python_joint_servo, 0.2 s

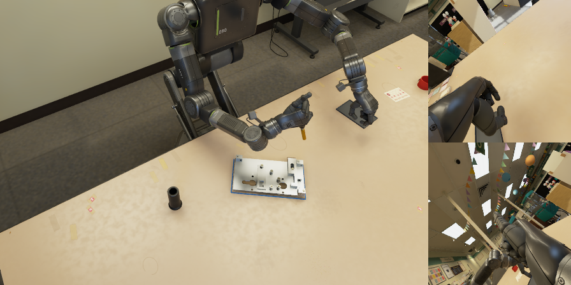R joints 36 4 -11 72 123 -65 -6, 523 0 284, -43 86 27, 87 31 38, 0, tips 67 94 79, 22 33 69, 5 29 64, -11 25 60, -27 39 73. L joints 58 43 -59 86 39 -67 50, 600 268 67, -1 -3 -100, -99 -15 1, 5, tips 18 -32 107, 18 -62 108, 6 -43 74, -10 -40 66, -21 -39 60. Torso joints 273. Base. Camera 1072 -720 1057, -54 35 -77, 54 84 0
right.servo_j([0.635, 0.068, -0.197, 1.251, 2.150, -1.133, -0.106])
right.gripper.move(0.000)
right.move_thumb(0.067, 0.094, 0.079)
right.move_index(0.022, 0.033, 0.069)
right.move_middle(0.005, 0.029, 0.064)
right.move_ring(-0.011, 0.025, 0.060)
right.move_little(-0.027, 0.039, 0.073)
left.servo_j([1.018, 0.754, -1.035, 1.509, 0.685, -1.162, 0.867])
left.gripper.move(0.005)
left.move_thumb(0.018, -0.032, 0.107)
left.move_index(0.018, -0.062, 0.108)
left.move_middle(0.006, -0.043, 0.074)
left.move_ring(-0.010, -0.040, 0.066)
left.move_little(-0.021, -0.039, 0.060)
torso.move(0.273)
base.move(0.000, 0.000, 0.000)

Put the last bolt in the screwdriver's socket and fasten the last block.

right.servo_j([0.657, 0.044, -0.199, 1.172, 2.233, -1.315, -0.134])
right.move_thumb(0.064, 0.096, 0.080)
right.move_index(0.022, 0.034, 0.064)
right.move_middle(0.005, 0.032, 0.058)
right.move_ring(-0.012, 0.028, 0.054)
right.move_little(-0.028, 0.039, 0.071)
left.servo_j([0.988, 0.832, -1.019, 1.471, 0.756, -1.060, 0.726])
left.move_thumb(0.018, -0.032, 0.106)
